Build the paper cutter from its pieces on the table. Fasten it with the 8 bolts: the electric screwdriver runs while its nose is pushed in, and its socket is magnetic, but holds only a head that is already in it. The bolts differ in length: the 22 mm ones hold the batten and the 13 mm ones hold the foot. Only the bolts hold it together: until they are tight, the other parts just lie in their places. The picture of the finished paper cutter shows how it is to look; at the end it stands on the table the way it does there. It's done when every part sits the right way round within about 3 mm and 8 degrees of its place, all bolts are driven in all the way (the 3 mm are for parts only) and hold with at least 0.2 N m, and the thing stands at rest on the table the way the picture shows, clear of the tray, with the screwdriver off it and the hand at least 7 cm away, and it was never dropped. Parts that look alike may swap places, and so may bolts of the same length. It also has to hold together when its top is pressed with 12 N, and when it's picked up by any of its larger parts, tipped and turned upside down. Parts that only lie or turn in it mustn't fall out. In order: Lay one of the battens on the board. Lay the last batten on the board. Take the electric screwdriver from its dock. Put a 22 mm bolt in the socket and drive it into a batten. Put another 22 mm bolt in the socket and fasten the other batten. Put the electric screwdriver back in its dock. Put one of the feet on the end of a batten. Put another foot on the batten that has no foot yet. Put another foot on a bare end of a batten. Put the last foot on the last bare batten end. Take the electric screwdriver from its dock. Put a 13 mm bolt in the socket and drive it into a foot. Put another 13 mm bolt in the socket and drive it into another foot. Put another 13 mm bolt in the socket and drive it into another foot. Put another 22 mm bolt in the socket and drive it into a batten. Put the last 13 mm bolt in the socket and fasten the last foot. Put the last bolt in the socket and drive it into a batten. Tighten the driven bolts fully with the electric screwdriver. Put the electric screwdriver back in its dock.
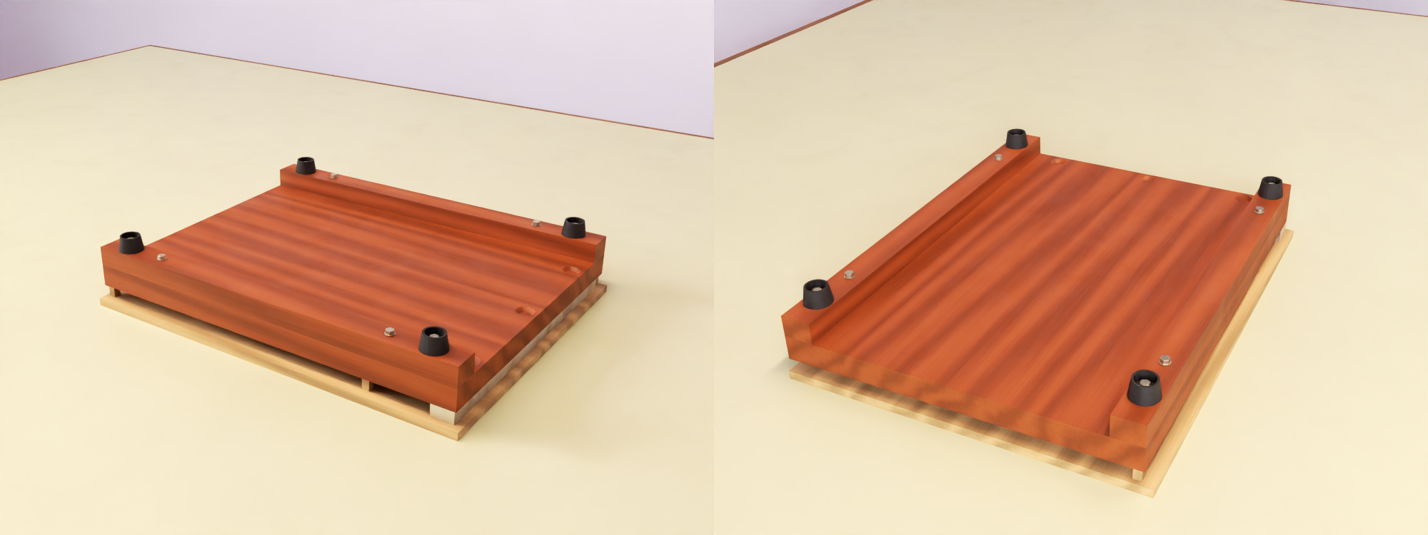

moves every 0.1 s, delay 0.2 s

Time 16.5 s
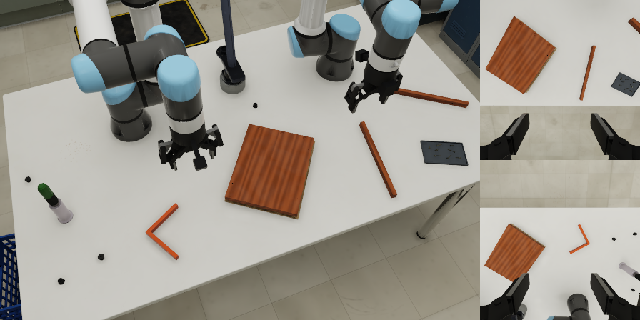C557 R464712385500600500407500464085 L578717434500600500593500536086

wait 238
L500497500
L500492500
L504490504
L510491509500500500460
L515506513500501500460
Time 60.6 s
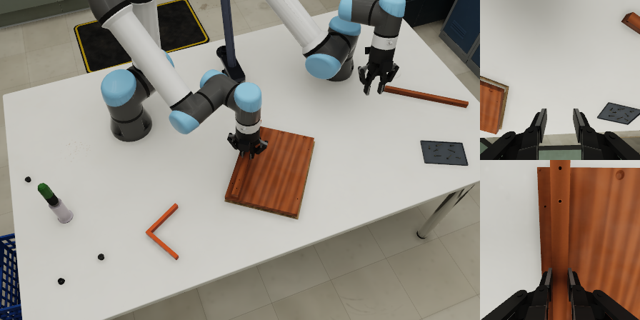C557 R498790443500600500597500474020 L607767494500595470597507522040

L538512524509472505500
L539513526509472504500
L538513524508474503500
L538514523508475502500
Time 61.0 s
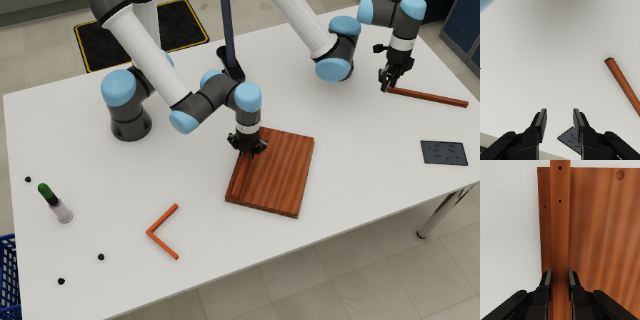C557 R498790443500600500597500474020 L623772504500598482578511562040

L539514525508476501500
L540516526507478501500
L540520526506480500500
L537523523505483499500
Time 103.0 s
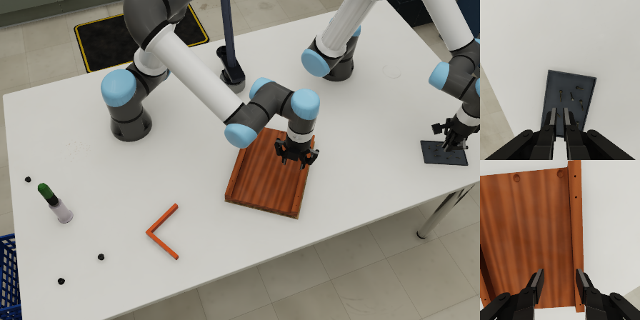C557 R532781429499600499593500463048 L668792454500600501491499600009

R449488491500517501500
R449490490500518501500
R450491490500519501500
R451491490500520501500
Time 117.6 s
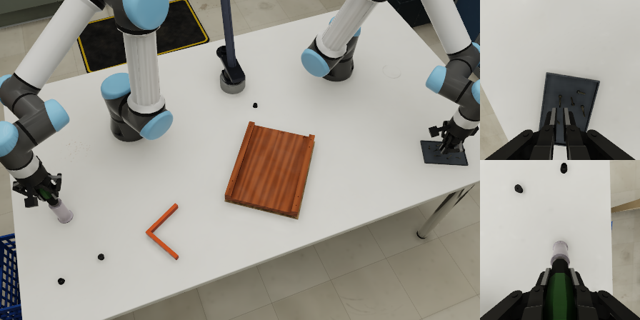C557 R352772394501600500402501479028 L667798454500600501491499600009

L500507500
L500505500
L500504500
hold
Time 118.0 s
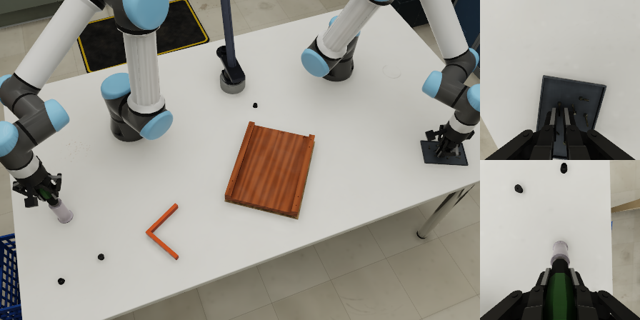C557 R352772394501600500402501479028 L667802454500600501491499600009

hold
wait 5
L500501500
hold
L499502500
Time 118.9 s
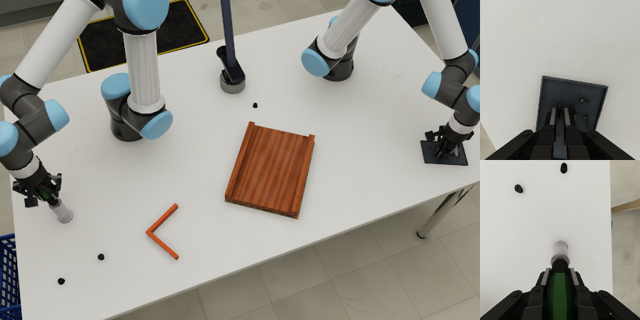C557 R352772394501600500402501479028 L667803454500600501491499600009

hold
L500501500
L500502500
hold
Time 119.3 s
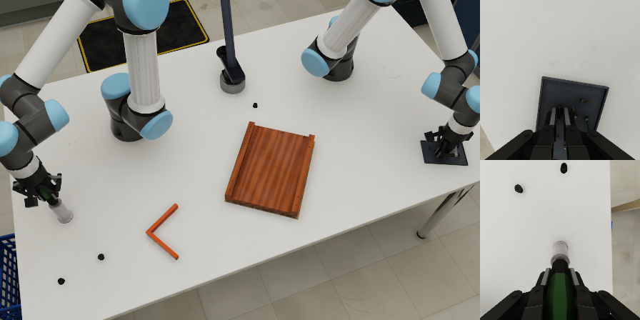C557 R352772394501600500402501479028 L666803454500600501491499600009

L500501500
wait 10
L500501500500500500491
hold
hold
hold
hold
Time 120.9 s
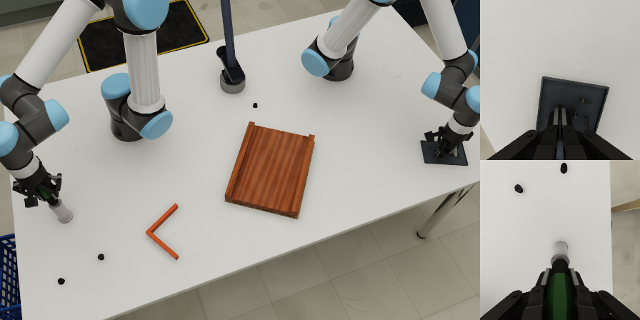C557 R352772394501600500402501479028 L666803454500600501491499600002

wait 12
R500495500 L500497500
R500487500 L500491500
R500475500 L497481501499500501500
R500465499 L491473503499499503500
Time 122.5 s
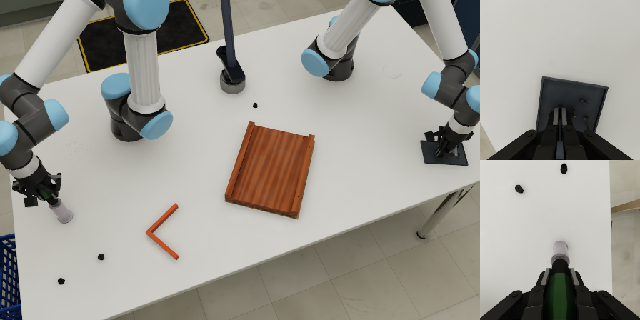C557 R352771394501600500402501479028 L666802454500600501491499600002

R501456499 L479472506498497506500
R504452501 L466476508497496509500
R514455505 L458483510496495512500
R527462509501501498500 L454489512496495515500
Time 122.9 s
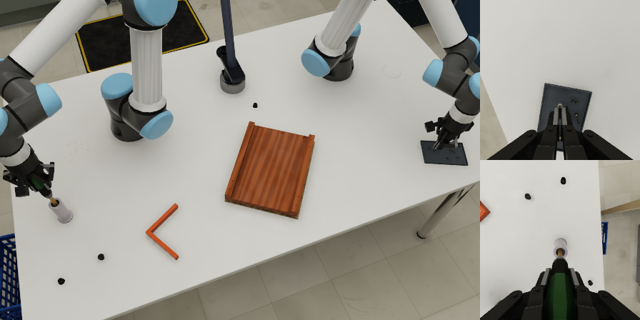C557 R352755394501600500402501479028 L660792456494600498488502599002

R537475512502501497500 L453494512496494516500
R542485513502501497500 L452497512496494517500
R545492512501501496500 L451499512496494518500
R548495512501501495500 L451499512497494518500
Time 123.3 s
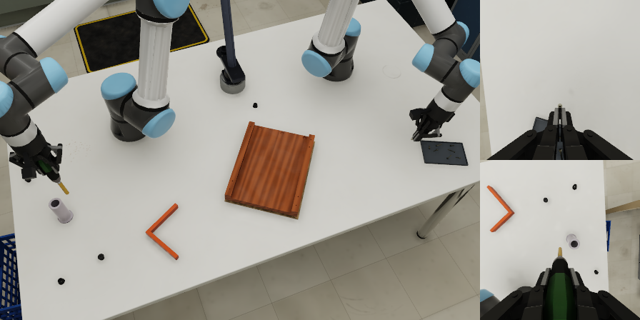C557 R365741399503600502402503480028 L640787460475596490479505598002

R548499513502502495500 L451499511497494517500
R547500514502502495500 L451500510497495516500
R547500513502502495500 L450501510498496515500
R546499512502502495500 L452502509498497512500
